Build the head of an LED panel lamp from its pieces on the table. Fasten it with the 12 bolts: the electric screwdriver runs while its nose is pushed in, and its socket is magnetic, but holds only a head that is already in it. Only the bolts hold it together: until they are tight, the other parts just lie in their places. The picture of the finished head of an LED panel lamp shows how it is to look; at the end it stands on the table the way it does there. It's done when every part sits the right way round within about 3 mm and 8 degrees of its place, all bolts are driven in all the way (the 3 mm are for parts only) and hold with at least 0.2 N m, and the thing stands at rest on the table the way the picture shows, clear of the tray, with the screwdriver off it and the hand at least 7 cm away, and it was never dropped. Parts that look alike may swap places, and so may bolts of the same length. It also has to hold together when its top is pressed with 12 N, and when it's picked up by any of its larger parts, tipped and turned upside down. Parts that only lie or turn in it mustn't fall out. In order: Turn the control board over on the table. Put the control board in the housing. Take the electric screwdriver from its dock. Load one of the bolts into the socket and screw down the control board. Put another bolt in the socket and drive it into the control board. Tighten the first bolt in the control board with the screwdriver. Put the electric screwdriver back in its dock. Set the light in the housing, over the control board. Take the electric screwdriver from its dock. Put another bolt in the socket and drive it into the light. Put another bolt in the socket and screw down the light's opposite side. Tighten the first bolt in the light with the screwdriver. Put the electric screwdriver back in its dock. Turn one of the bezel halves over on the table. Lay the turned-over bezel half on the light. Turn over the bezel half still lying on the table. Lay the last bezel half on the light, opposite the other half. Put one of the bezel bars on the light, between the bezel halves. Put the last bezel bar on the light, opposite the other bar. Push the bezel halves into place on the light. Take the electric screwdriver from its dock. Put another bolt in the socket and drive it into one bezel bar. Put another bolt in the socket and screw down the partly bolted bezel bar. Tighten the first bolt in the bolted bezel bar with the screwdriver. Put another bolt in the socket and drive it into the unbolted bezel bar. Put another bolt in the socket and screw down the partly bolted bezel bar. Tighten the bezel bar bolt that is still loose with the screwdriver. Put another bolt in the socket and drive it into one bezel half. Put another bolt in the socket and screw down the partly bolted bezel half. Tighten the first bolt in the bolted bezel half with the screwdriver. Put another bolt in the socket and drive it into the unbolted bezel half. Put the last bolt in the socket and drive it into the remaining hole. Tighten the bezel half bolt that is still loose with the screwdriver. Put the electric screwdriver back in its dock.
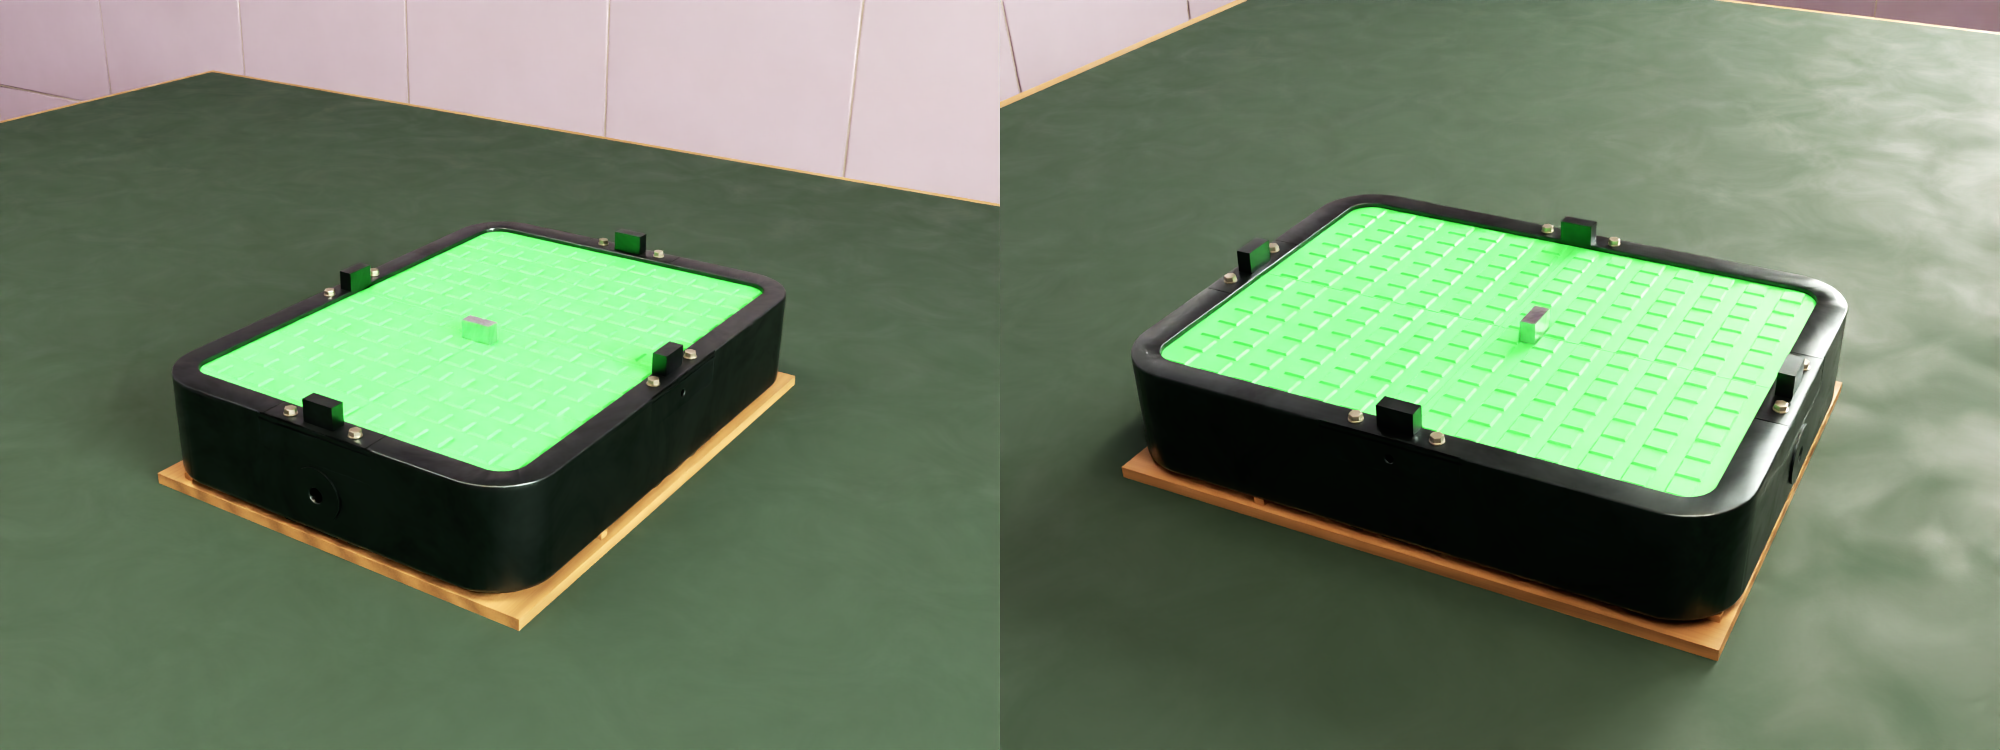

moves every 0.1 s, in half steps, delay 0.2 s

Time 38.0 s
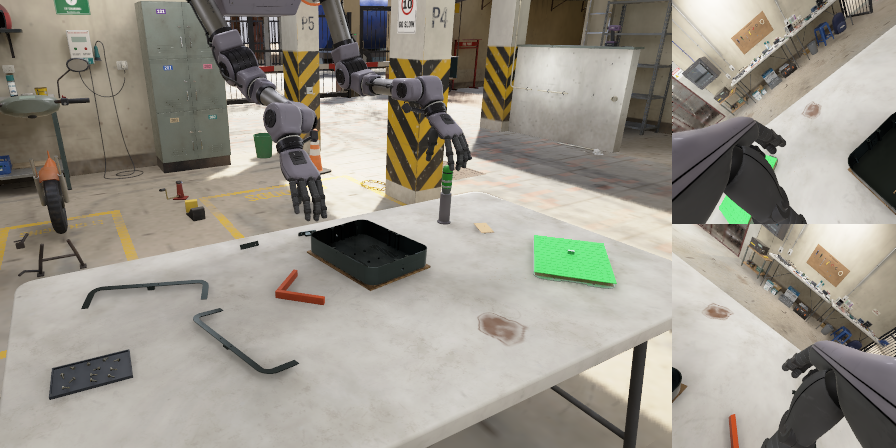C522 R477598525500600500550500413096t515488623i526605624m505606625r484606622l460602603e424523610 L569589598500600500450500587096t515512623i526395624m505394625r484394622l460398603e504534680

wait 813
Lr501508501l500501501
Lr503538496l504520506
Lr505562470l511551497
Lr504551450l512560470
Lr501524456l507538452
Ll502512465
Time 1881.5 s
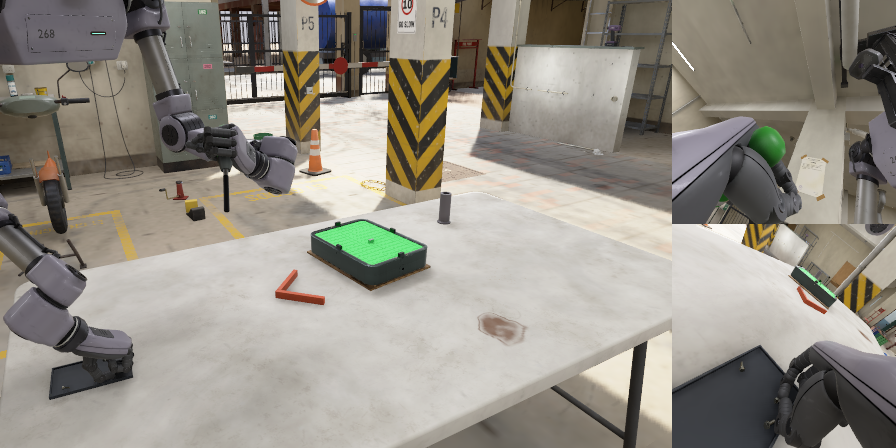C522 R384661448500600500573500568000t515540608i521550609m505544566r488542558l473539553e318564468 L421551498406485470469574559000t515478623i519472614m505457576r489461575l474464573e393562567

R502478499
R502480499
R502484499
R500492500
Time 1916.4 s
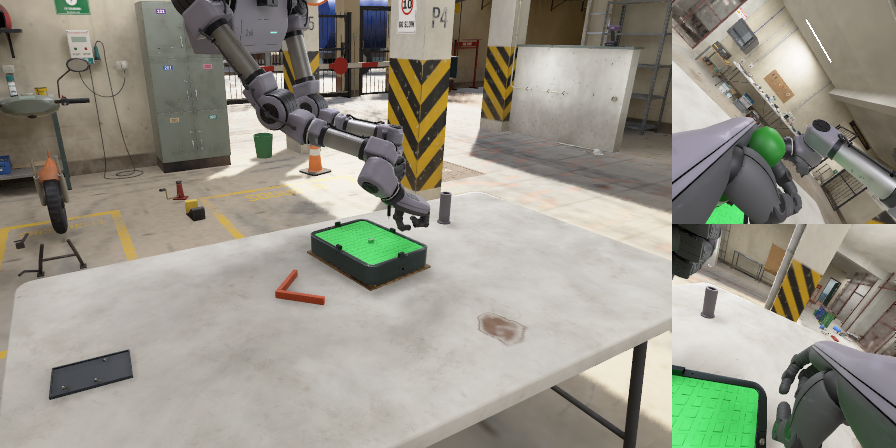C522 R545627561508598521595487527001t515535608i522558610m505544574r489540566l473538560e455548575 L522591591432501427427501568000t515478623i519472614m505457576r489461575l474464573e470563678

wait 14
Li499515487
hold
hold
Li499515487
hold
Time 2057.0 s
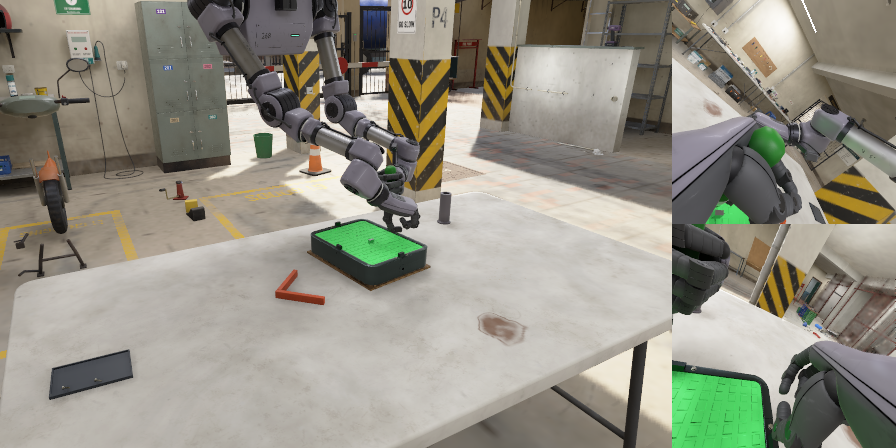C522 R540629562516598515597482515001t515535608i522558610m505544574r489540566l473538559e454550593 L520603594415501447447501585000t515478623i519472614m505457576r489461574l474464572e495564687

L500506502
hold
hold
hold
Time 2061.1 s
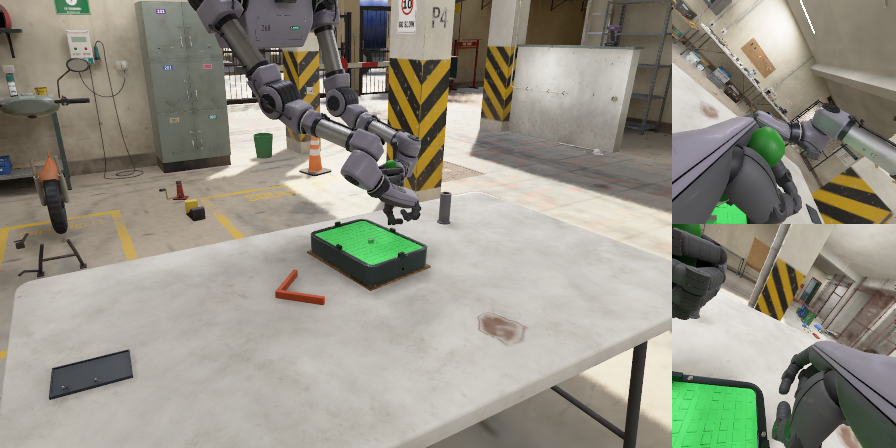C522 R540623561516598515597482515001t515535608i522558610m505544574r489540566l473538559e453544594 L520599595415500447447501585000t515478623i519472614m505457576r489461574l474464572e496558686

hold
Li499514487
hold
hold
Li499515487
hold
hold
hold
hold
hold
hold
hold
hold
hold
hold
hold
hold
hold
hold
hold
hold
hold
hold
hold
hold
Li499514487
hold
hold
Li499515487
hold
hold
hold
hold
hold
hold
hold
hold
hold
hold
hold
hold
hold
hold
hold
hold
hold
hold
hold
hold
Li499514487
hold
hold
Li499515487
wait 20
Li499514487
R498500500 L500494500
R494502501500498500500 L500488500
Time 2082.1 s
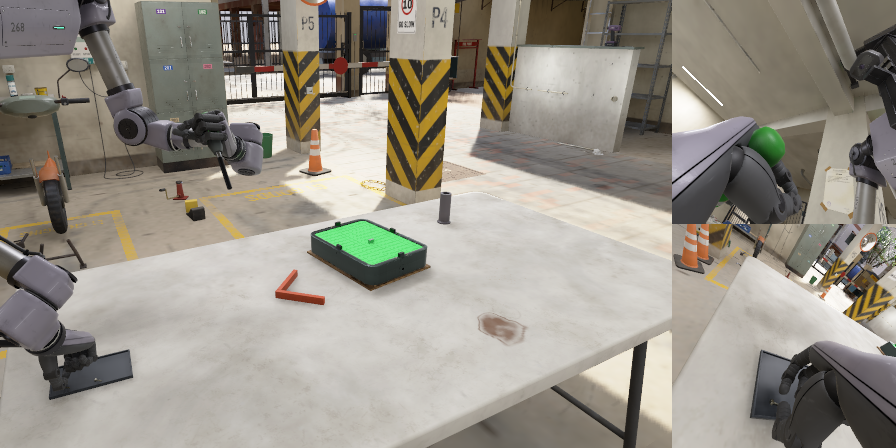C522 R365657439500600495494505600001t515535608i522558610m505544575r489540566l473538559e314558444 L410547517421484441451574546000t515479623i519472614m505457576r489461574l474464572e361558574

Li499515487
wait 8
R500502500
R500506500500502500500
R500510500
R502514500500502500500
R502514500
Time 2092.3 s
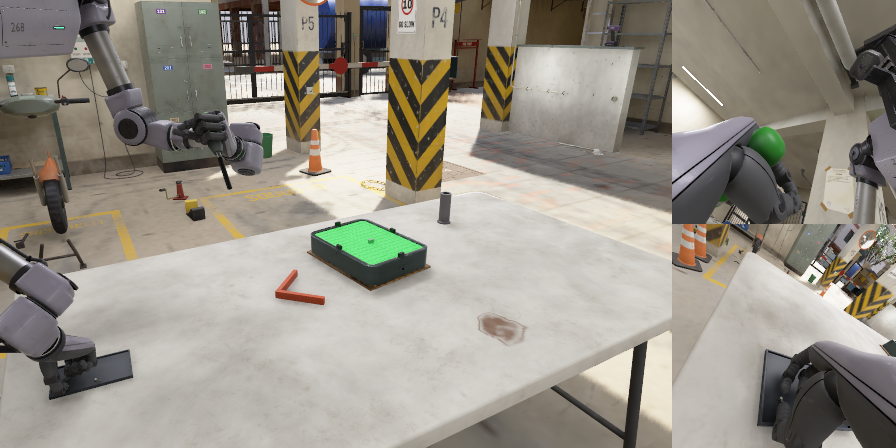C522 R364662441500600495496505600002t515534608i522559610m505544574r489540566l473538559e315559445 L410547517421484441451574546000t515478623i519472614m505457576r489461574l474464572e361558574

Rt501502500i500498500
R500502500t501505500i500494500
hold
Rt500504500i500495500
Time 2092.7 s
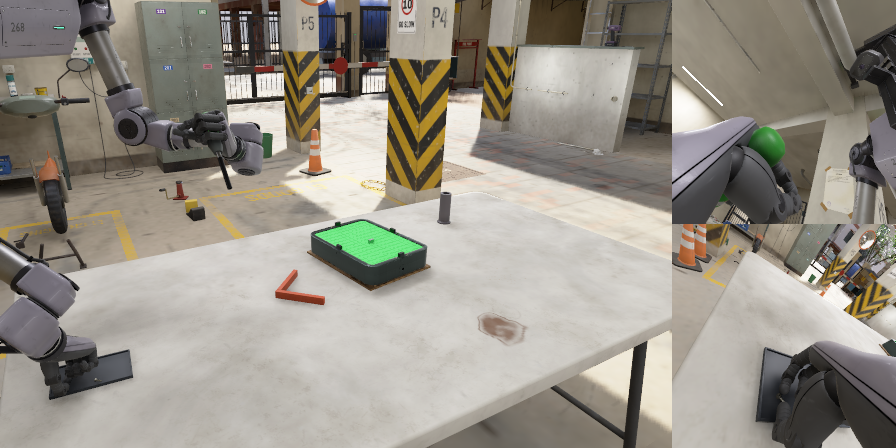C522 R365662440500600495496505600000t515535608i522557610m505544574r489540566l473538559e316559445 L410547517421484441451574546000t515478623i519472614m505457576r489461574l474464572e361558574

Rt500503500i500496500
Rt500503500 Li499514487
Rt500500499i500499499
Rt501503497i500497497m500500498r500500498l500500499
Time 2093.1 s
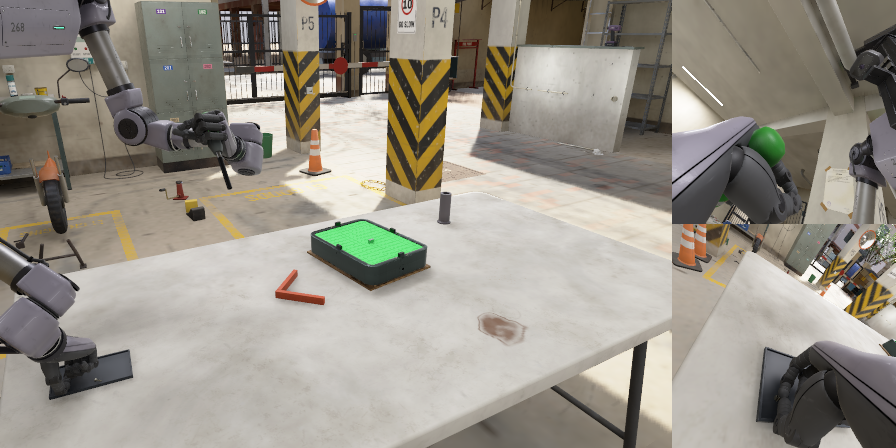C522 R365662440500600495496505600000t516539609i521551610m505544574r489540566l473538559e316559445 L410547517421484441451574546000t515478623i519472614m505457576r489461574l474464572e361558574

Rt501504497i500495496m500500497r500500497l500500497 Li499515487
Ri500496497m500500497r500500497
Ri500496498m500500497r500500497l500500498
Rt501503499m500500497r500500497l500500498
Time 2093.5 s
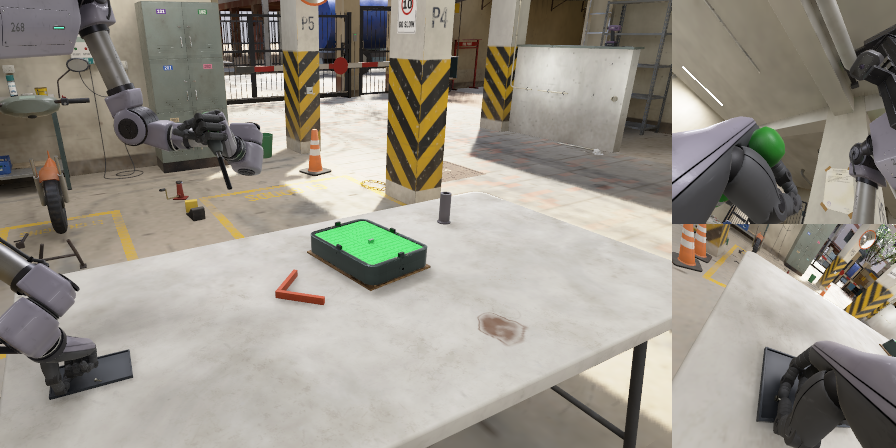C522 R365662440500600495496505600000t516540607i521551609m505544572r489540563l473538557e316559445 L410547517421484441451574546000t515478623i519472614m505457576r489461574l474464572e361558574

Rm500500497r500500497l500500498
Rm500500497r500501498l500501498
Rm500500497
Rr500501499l500501499
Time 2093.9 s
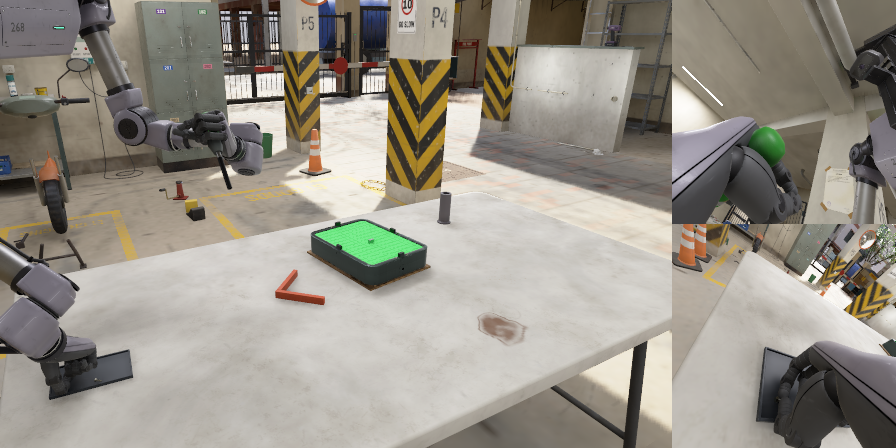C522 R365662440500600495496505600000t515540607i521551609m505544568r489540560l473538555e316559445 L410547517421484441451574546000t515478623i519472614m505457576r489461574l474464572e361558574

Rl500501499
R500500500
R500498500
R500496500
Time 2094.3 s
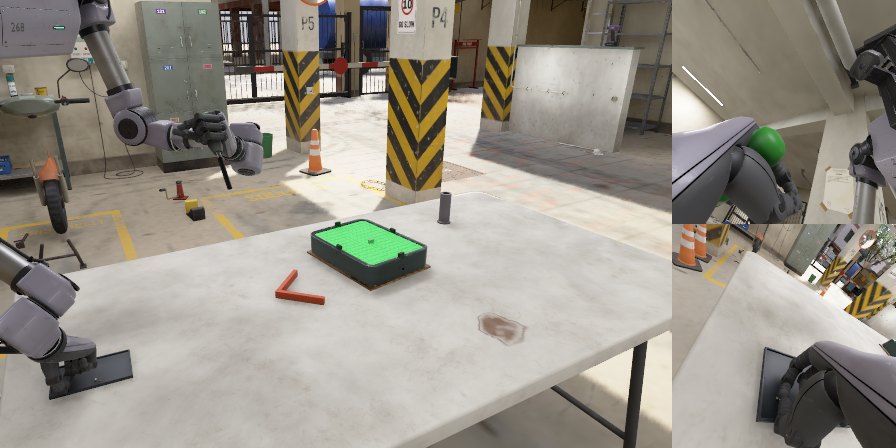C522 R365662440500600495496505600000t515540607i521551609m505544566r488542558l472539553e316559445 L410547517421484441451574546000t515478623i519472614m505457576r489461574l474464572e361558574

R500490500
R500486502
R500482502
R500480500
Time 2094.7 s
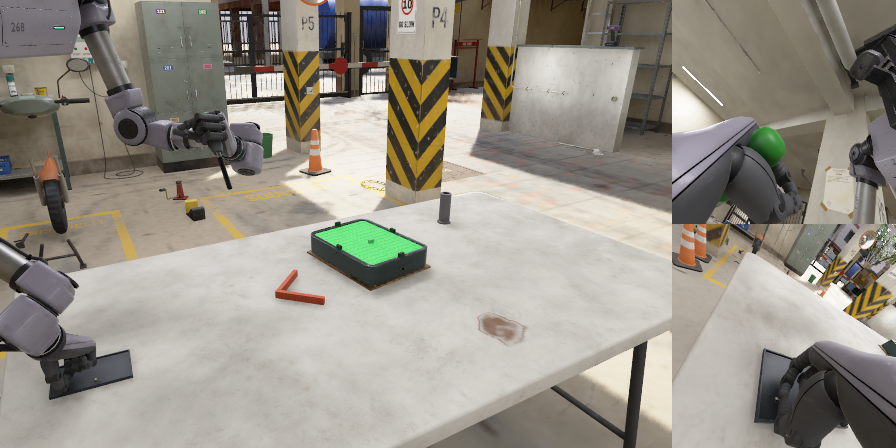C522 R365660440500600495496505600000t515540608i521550609m505544566r488542558l472539553e314559445 L410547517421484441451574546000t515478623i519472614m505457576r489461574l474464572e361558574

R500480498
R500484498
R502492500
Rt501503499 Li499514487
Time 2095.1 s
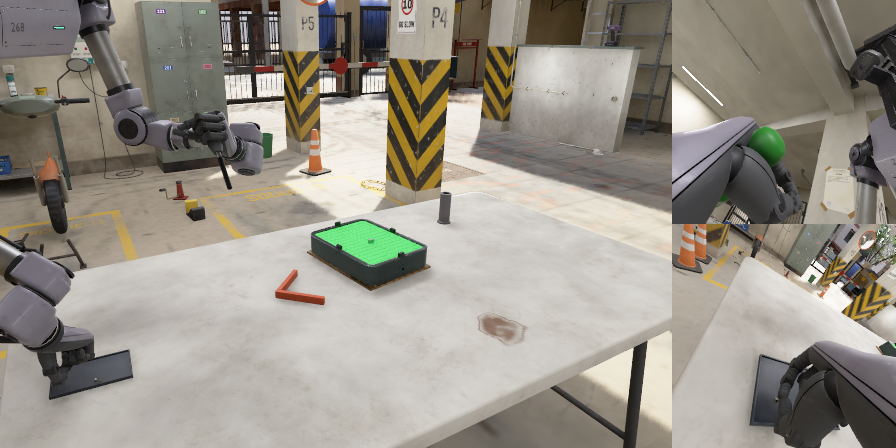C522 R364656440500600495496505600000t515540608i521550609m505544566r488542558l472539553e311558444 L410547517421484441451574546000t515478623i519472614m505457576r489461574l474464572e361558574

hold
hold
Li499515487
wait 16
Ri500496497
hold
Li499514487
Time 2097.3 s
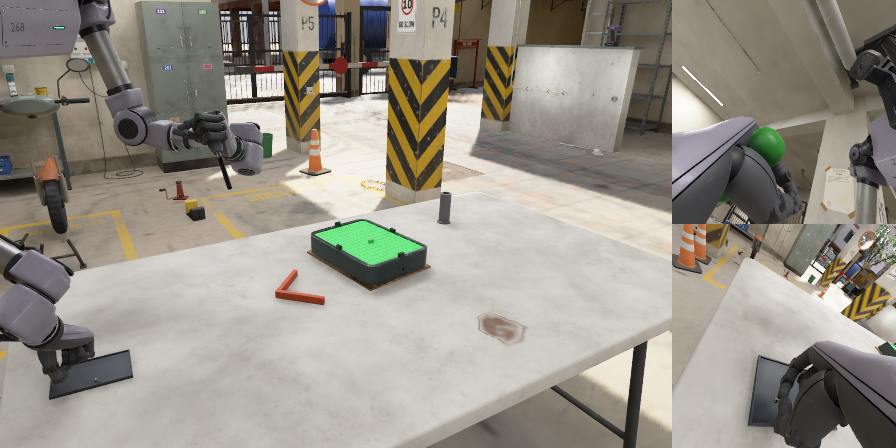C522 R365656440500600495496505600000t515540608i521550609m505544566r488542558l472539553e311558444 L410547517421484441451574546000t515478623i519472614m505457576r489461574l474464572e361558574

hold
hold
Li499515487
hold
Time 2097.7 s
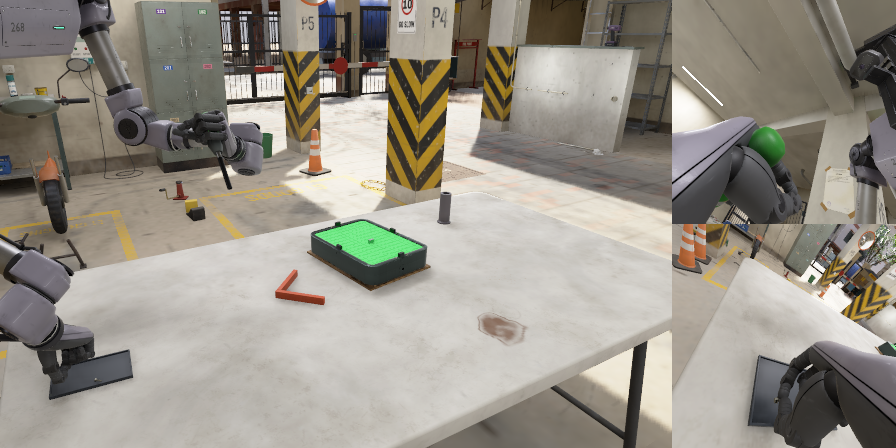C522 R365656440500600495496505600000t515540608i521550609m505544566r488542558l472539553e311558444 L410547517421484441451574546000t515478623i519472614m505457576r489461574l474464572e361558574

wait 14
R502496500500502500500
R504490501 L500500500
R509480504503504503500
R518472511508508508500 L499502498i499514487
R531468516511512513500 L499502496
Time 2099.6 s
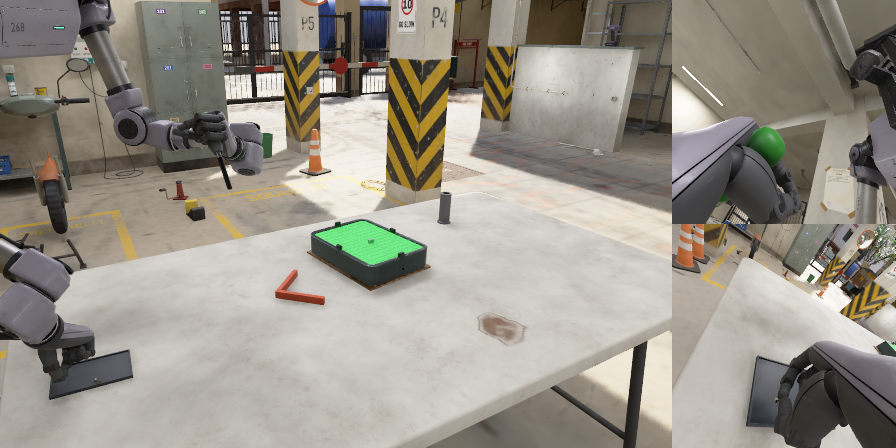C522 R365654440500600495497505600000t515540608i521550609m505544566r488542558l472539553e310558444 L410547517421484441451574546000t515478623i519472614m505457576r489461574l474464572e361558574

R540466522514516518500 L499502494502498499500
R547464526518520521500 L498504493i499515487
R551466527520522521500 L497506495
R553466527521524524500 L498506493
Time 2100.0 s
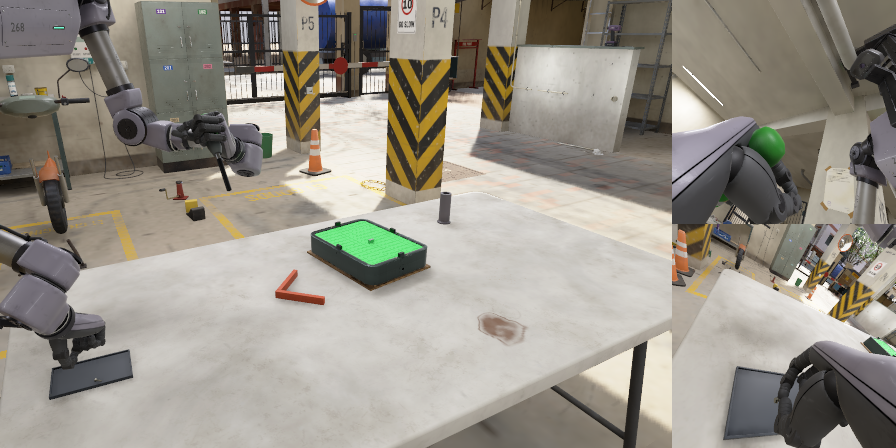C522 R372647445490599505507496600000t515540608i521550609m505544565r488542558l472539553e317558442 L409548516421484441451574546000t515479623i519472614m505457576r489461574l474464572e360559573

R553466529521524524500 L498504493502498500500
R553466529521524524500 L498504493
R549468528520522521500 L497506495
R551468527520522521500 L497506495
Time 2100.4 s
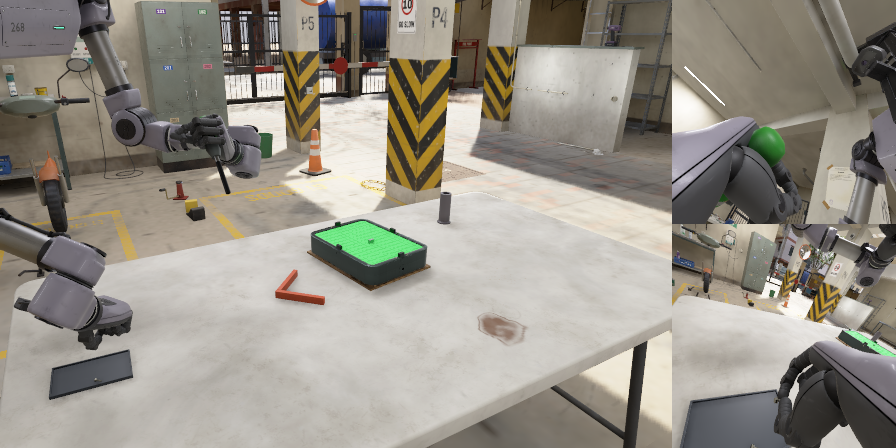C522 R382639451476594523525484595000t515540608i521550609m505544565r488542558l472539553e328558442 L409549515422484440450573546000t515478623i519472614m505457576r489461574l474464572e359559572

R551470529520522521500 L498506493502498499500
R551472529520522521500 L498504493
R553470529521524522500 L498504493
R553468527521524524500t501502500 L499504494502500499500
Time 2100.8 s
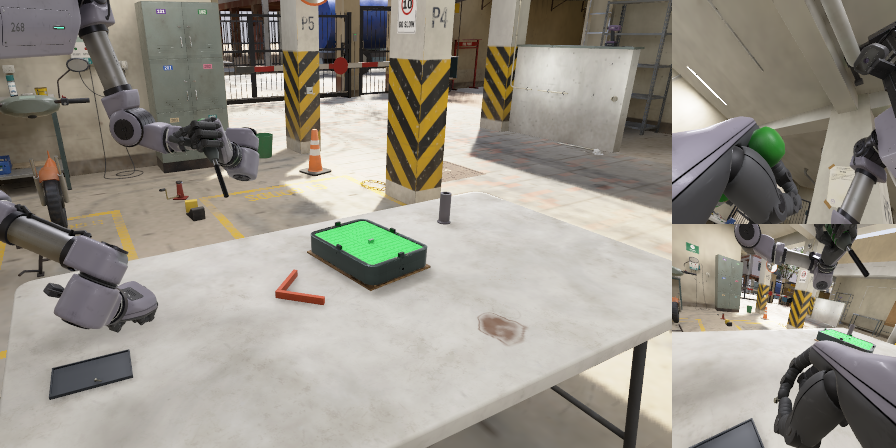C522 R392632458466585540544476587000t515540608i521550609m505544565r488542558l472539553e339557442 L408551513422484439449573546000t515478623i519472614m505457576r489461574l474464572e359559571

R551470527519522523500 L498506493
R551470527520522521500 L497506495502498499500
R549468526520524521500 L497504495
R547468526520524521500 L498504493
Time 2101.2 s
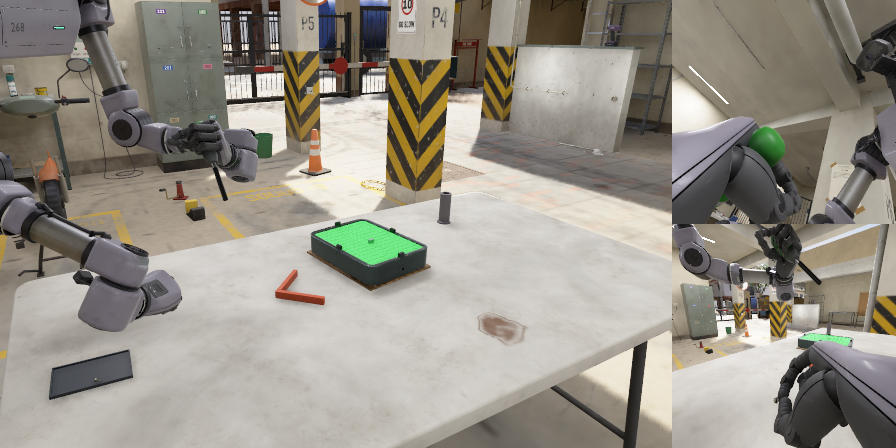C522 R404625465461571559562473574000t515540608i521550609m505544565r488542558l472539553e349554442 L407552512422485439449572547000t515478623i519472614m505457576r489461574l474464572e358559571

R551466529520524521500 L498504493
R551468529520522521500 L499504494502498499500
R550468531519524523500 L497506495
R546470530521524524500 L497506495
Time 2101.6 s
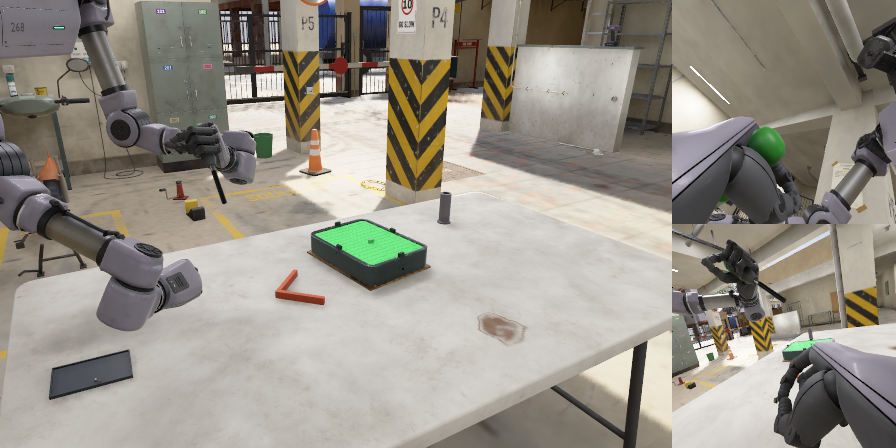C522 R414618471462555574577474558000t515540608i521550609m505544565r488542558l472539553e355552443 L407553511423485438449572547000t515478623i519472614m505457576r489461574l474464572e357559570

R545470527521524522500 L496506493502500500500i499514487
R547470528520524521500 L498506493
R548470530520522521500 L498506493502498499500
R546470532520522521500 L499504496i499515487
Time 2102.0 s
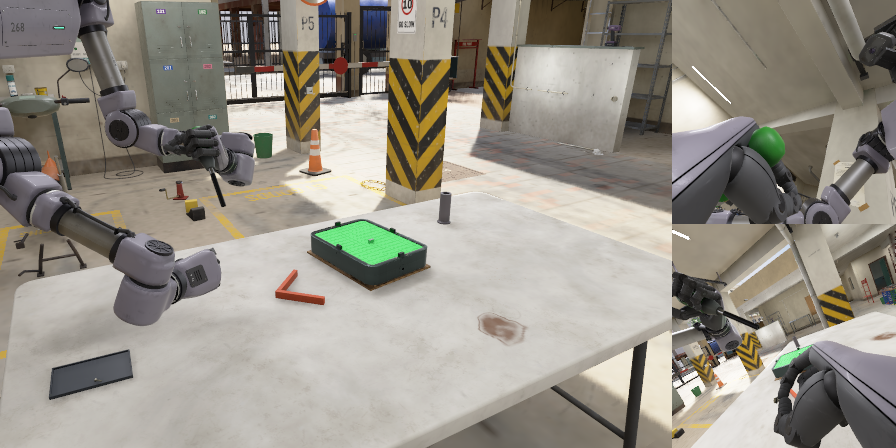C522 R425610477469537588590481540000t515540608i521550609m505544565r488542558l472539553e357552445 L406555509424485437448571547000t515479623i519472614m505457576r489461574l474464572e357559569

R546470530520524521500 L499504496
R541474526518522521500 L497504495
R536478523514518518500 L497502495502498499500
R527484517511514513500
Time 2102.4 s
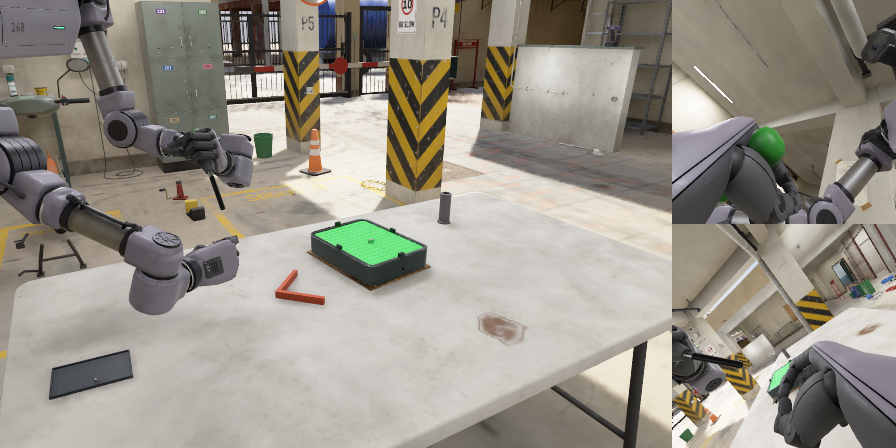C522 R435603484479519596597491523000t516540608i521550609m505544565r488542558l472539553e357553448 L406556508424486437447571547000t515478623i519472614m505457576r489461574l474464572e356559568

hold
L500500500
R500498500
hold
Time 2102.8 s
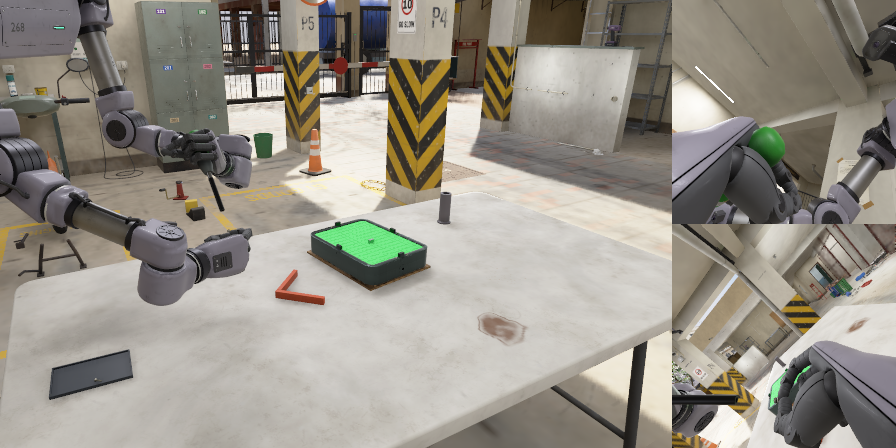C522 R439600487485511598599498515000t516540608i521550609m505544565r488542558l472539553e356554450 L405556508425486436447571547000t515478623i519472614m505457576r489461574l474464572e356559568

R500500500
hold
hold
hold
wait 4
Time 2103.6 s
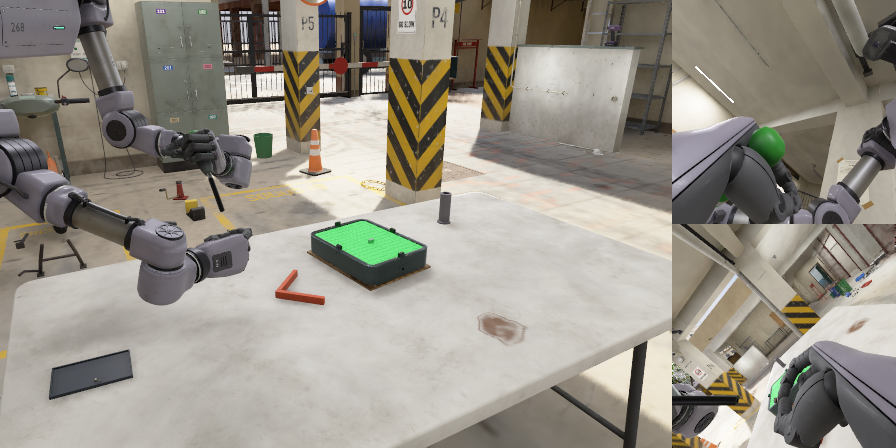C522 R439600487485511598599497515000t516540608i521550609m505544565r488542558l472539553e356554450 L405557508425486436447571547000t515478623i519472614m505457576r489461574l474464572e356559568

hold
hold
Li499514487
hold
hold
Li499515487
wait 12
R499498504500496502500
R497494512496484509500
R497488520491470520500
R495484521487460530500
R492484515481460535500
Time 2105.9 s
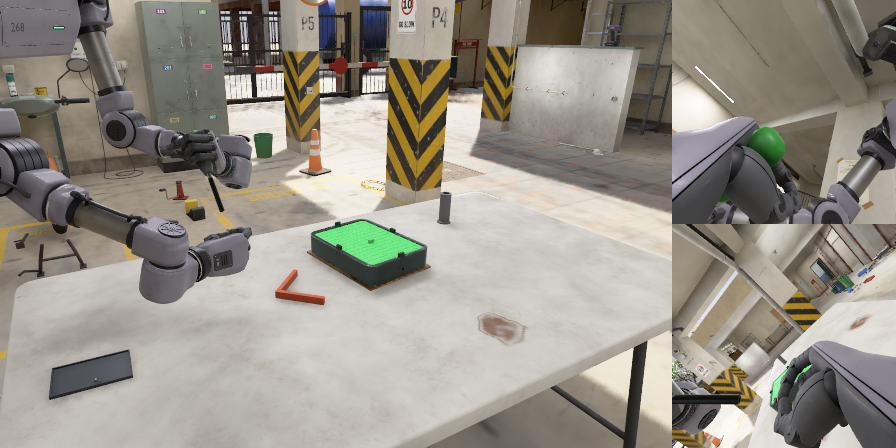C522 R438599488477512597597503523000t516540608i521550609m505544565r488542558l472539553e360552451 L405557508425486436447571547000t515478623i519472614m505457576r489461574l474464572e356559568

R494484507480466530500
R496488501485478521500 Li499514487
R498494500491490510500
R498500500
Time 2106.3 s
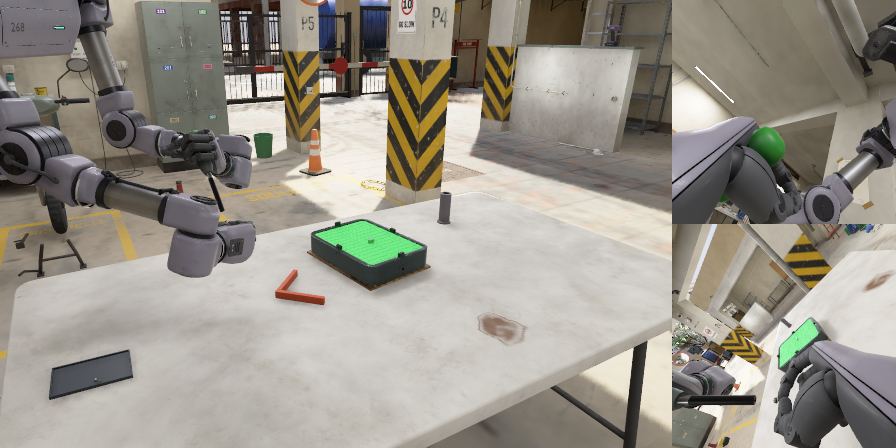C522 R436596491450515586585527545000t516540608i521550609m505544565r488542558l472539553e368548454 L405557508425486436447571547000t515478623i519472614m505457576r489461574l474464572e356559568

R500500500500498500500 Li499515487
hold
hold
hold
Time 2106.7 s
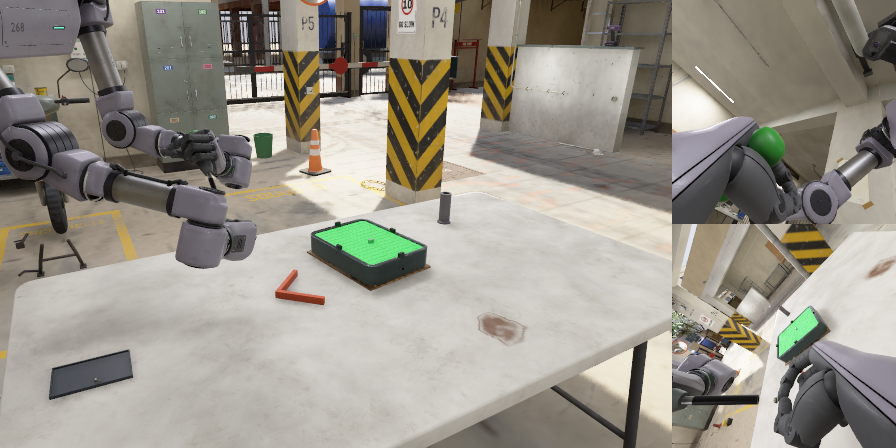C522 R436596491448515584583530547000t516540608i521550609m505544565r488542558l472539553e369548454 L405557508425486436447571547000t515478623i519472614m505457576r489461574l474464572e356559568

hold
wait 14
R500498502496500499500 Li499514487
R497494503494500499500
R497492505490500500500 L500498500500500500500
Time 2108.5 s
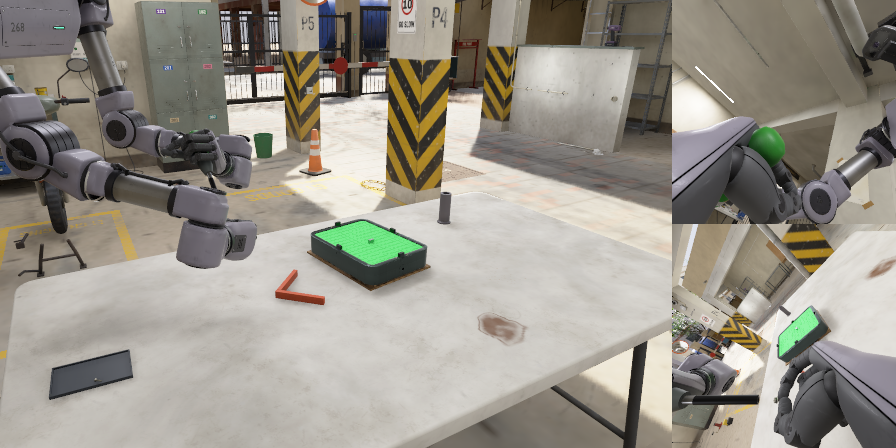C522 R436596491448516584583531546000t516540608i521550609m505544565r488542558l472539553e369548455 L405557508425486436447571547000t515479623i519472614m505457576r489461574l474464572e356559568

R496492507488500499500 Li499515487
R496490507488500497500
R496490507488500497500
R497490505488502497500
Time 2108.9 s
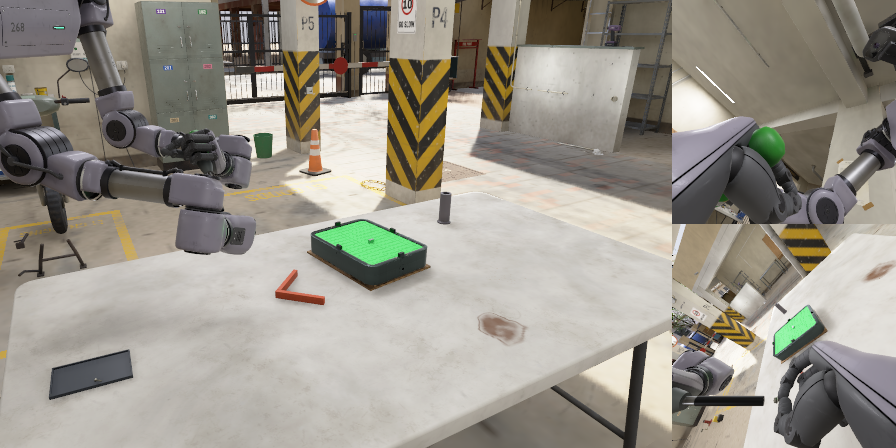C522 R435594492448524582584533544000t516540608i521550609m505544565r488542558l472539553e364551457 L405556508425486436447570547000t515478623i519472614m505457576r489461574l474464572e356559568

R497492505490502498500
R497494503491502496500
R498494501491502496500
R500496500490502498500
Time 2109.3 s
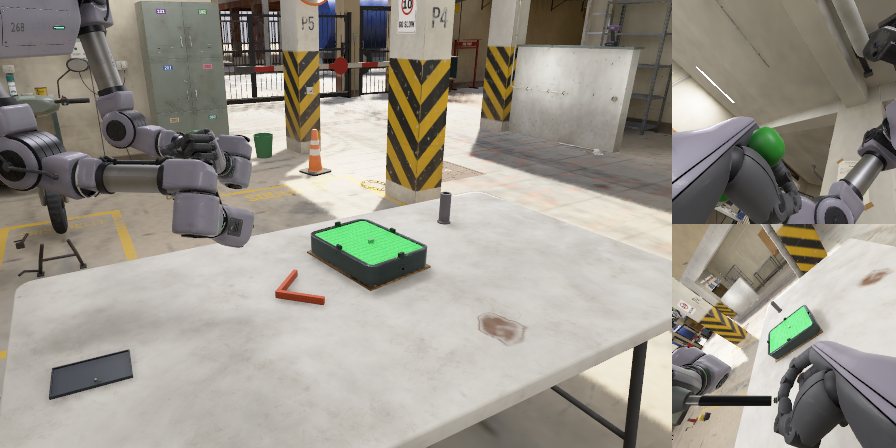C522 R434593493450531581585535540000t516540608i521550609m505544565r488542558l472539553e360554459 L405556508425486436447570547000t515478623i519472614m505457576r489461574l474464572e356559568

R500498502490502498500
R500498502493502496500
R500498502495502497500 L500500500
R500500502494502499500i500496497
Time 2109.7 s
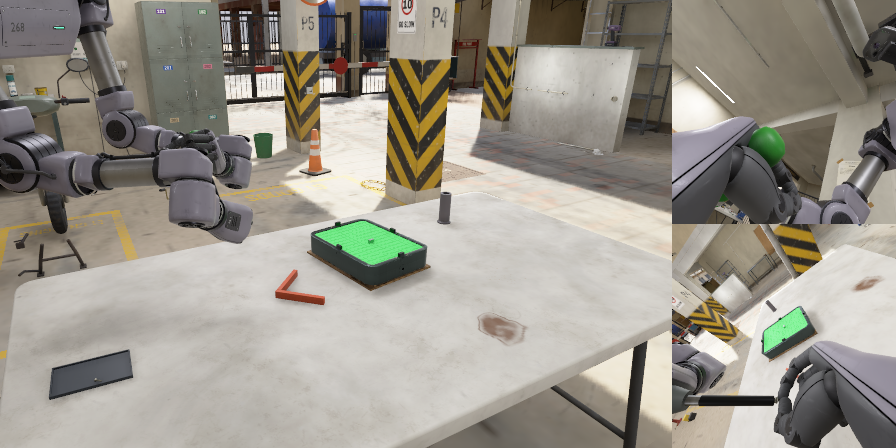C522 R434592493452538579587535536000t515540608i521550609m505544565r488542558l472539553e357555461 L405556508425486436447570547000t515478623i519472614m505457576r489461574l474464572e356559568

R500500502494502499500
R500500502494502499500
R500498502493500496500
R500498502493500496500
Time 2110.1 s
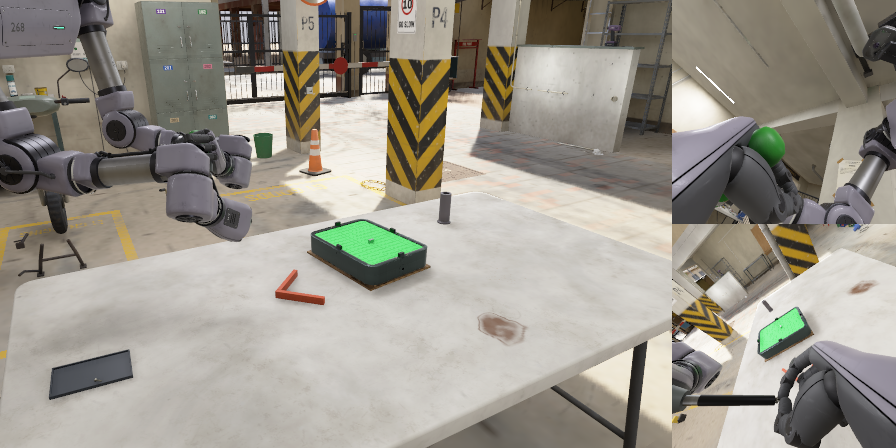C522 R434593493454542578587536533000t515540608i521550609m505544565r488542558l472539553e356556463 L405556508425486436447570547000t515478623i519472614m505457576r489461574l474464572e356559568

R499498504494502499500
R500500502492502498500
R500500502493502496500
R500498500491502496500 Li499514487
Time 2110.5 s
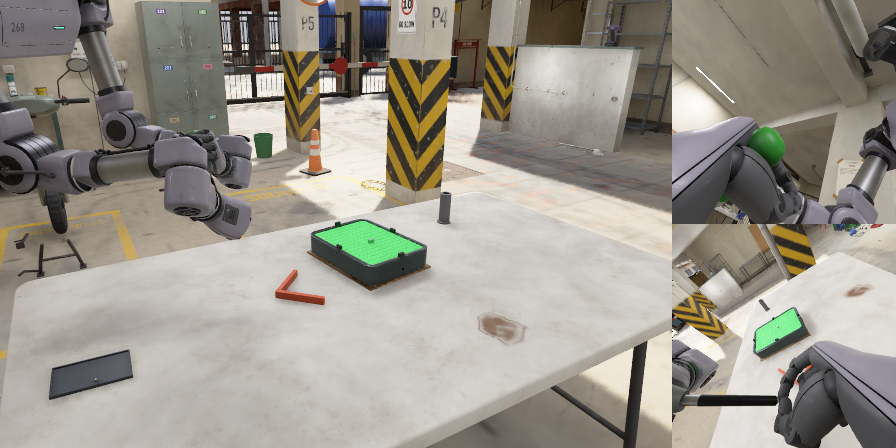C522 R434593494455547576588536530000t515540608i521550609m505544565r488542558l472539553e354556465 L405557508425486436447570547000t515478623i519472614m505457576r489461574l474464572e356559568

R500498500490502498500
R500496500488502497500
R500496498489502495500 Li499515487
R499496498491502496500
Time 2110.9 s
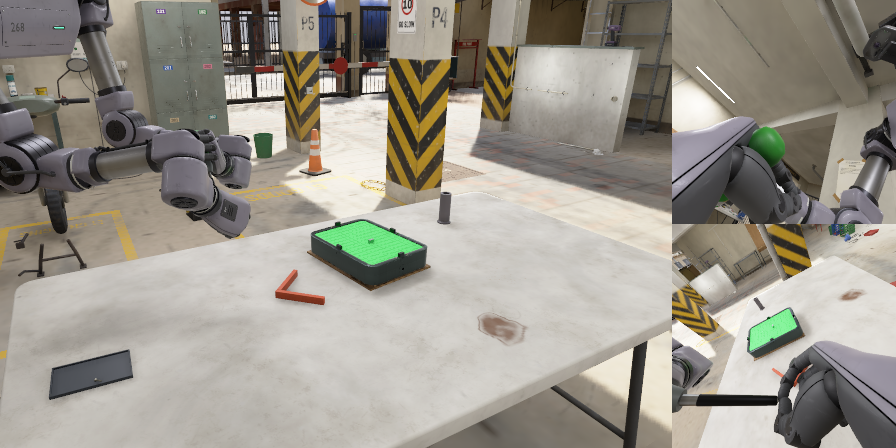C522 R434593493458554573590536526000t515540608i521550609m505544565r488542558l472539553e353557468 L405556508425486436447570547000t515479623i519472614m505457576r489461574l474464572e356559568

R499498498492502498500
hold
hold
Rt502502499
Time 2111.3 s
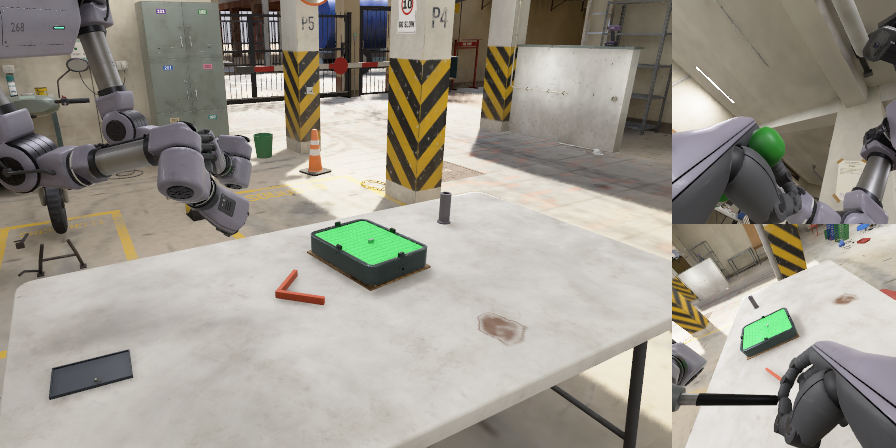C522 R434592493460558571591535523000t515540608i521550609m505544565r488542558l472539553e352557470 L405556508425486436447570547000t515478623i519472614m505457576r489461574l474464572e356559568

hold
hold
hold
hold
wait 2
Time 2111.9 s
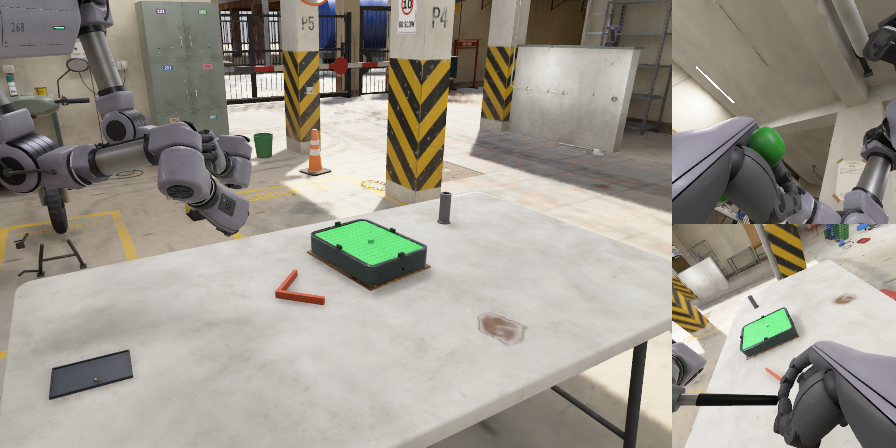C522 R434592493460558571591535523000t516540608i521550609m505544565r488542558l472539553e352557470 L405556508425486436447570547000t515478623i519472614m505457576r489461574l474464572e356559568

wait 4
R500500500498500500500i500497498
R500500500497502497500t501501500
R500500498m500500501r500500501 Li499514487
R500502498498500500500l500500501
R503502497i500498499m500500502
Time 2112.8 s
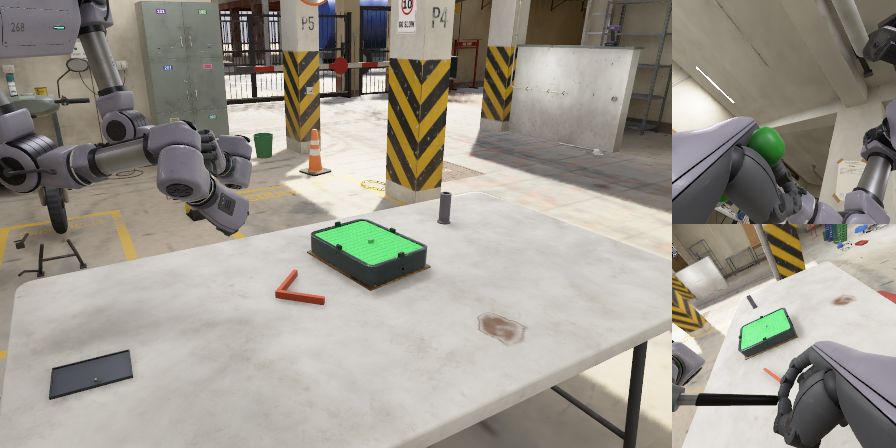C522 R434592493461560570591534522000t516540608i521550609m505544566r488542559l472539553e351557470 L405557508425486436447570547000t515479623i519472614m505457576r489461574l474464572e356559568

R503502497498500500500r500500501l500499501 Li499515487
R503504495l500499501
R503502497498500500500m500500501
Rr500499501 Li499515487
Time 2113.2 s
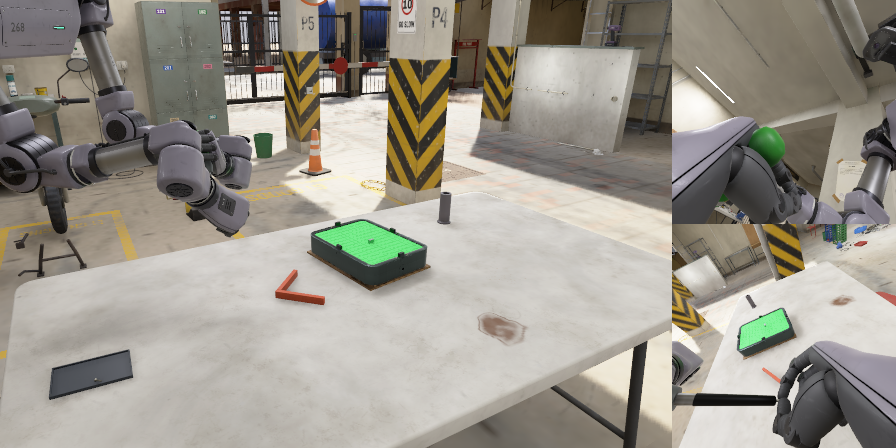C522 R434593492461561569591535521000t516539609i521551609m505544568r488542560l473539554e352557470 L405557508425486436447570547000t515478623i519472614m505457576r489461574l474464572e356559568

hold
Rt500502499
R500500500l500500501
Rm500500501
hold
Rt500502499
hold
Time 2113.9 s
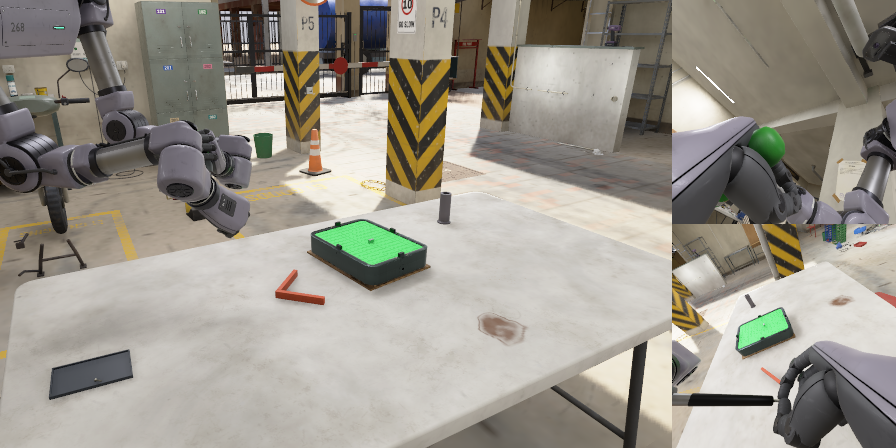C522 R435593492461561569591535521000t515540608i521550609m505544569r489541561l473538556e352557470 L405556508425486436447570547000t515478623i519472615m505457576r489461574l474464572e356559568

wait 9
R500502500r500500501
Rt500499500i500501500m500500502r500500502l500500501
Rt500496500i500506500m500500504r500500504l500499503
Rt500495500i501508500m500500505r500500504l500499504
Rt500496500m500500503
